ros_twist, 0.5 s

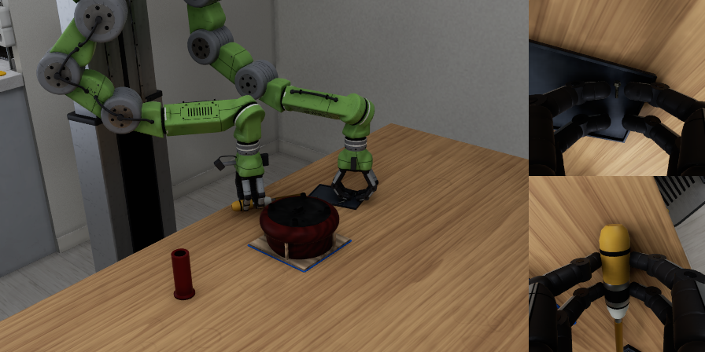R 333 -1 31, 0 -1 -100, -75 67 -1, 22, tips 18 -20 145, 18 18 145, -18 19 144, -18 -20 145. L 545 197 2, 3 -7 -100, 94 33 0, 11, tips 18 14 130, 18 -14 130, -18 -13 130, -18 13 130. Base. Camera 1258 -1321 883, -50 75 -43, 84 54 -4

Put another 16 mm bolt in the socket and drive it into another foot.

right_twist: {linear: {x: 0.000, y: 0.000, z: 0.000}, angular: {x: 0.00, y: 0.00, z: 0.00}}
right_gripper: {position: 0.008}
right_thumb: {thumb_x: 0.000, thumb_y: 0.000, thumb_z: 0.000}
right_index: {index_x: 0.000, index_y: 0.000, index_z: 0.000}
right_middle: {middle_x: 0.000, middle_y: 0.000, middle_z: 0.000}
right_ring: {ring_x: 0.000, ring_y: 0.000, ring_z: 0.000}
left_twist: {linear: {x: -0.002, y: 0.000, z: -0.008}, angular: {x: 0.00, y: 0.00, z: 0.00}}
left_gripper: {position: 0.008}
left_thumb: {thumb_x: 0.000, thumb_y: -0.004, thumb_z: -0.001}
left_index: {index_x: 0.000, index_y: 0.005, index_z: -0.003}
left_middle: {middle_x: 0.000, middle_y: 0.006, middle_z: -0.003}
left_ring: {ring_x: 0.000, ring_y: -0.007, ring_z: -0.002}
cmd_vel: {linear: {x: 0.000, y: 0.000}, angular: {z: 0.000}}
